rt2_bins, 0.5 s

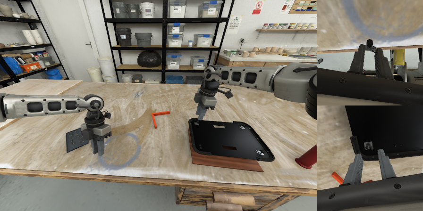R 582 -73 142, -1 7 -100, -98 -22 0, 30. L 326 332 67, -36 -5 -93, -10 -99 10, 20. Base. Head 14 34. Camera 126 22 482, 80 20 -56, 24 -97 0

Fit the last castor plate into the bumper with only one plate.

0 119 128 135 117 130 200 186 142 57 151 122 112 73 215 128 128 128 128 128
